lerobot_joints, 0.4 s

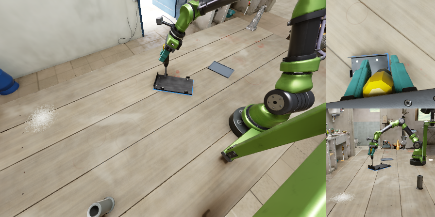R joints 23 35 46 94 -24 43 140, 503 163 148, 30 37 -88, 77 -64 0, 36. Camera 37 463 531, 43 -28 -85, -55 -84 0
{"j1.pos": 22.6, "j2.pos": 34.8, "j3.pos": 46.4, "j4.pos": 94.4, "j5.pos": -24.1, "j6.pos": 42.9, "j7.pos": 140.5, "grip.pos": 38}

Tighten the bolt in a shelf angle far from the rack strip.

{"j1.pos": 23.9, "j2.pos": 35.6, "j3.pos": 47.9, "j4.pos": 93.6, "j5.pos": -24.1, "j6.pos": 44.8, "j7.pos": 136.3, "grip.pos": 28}
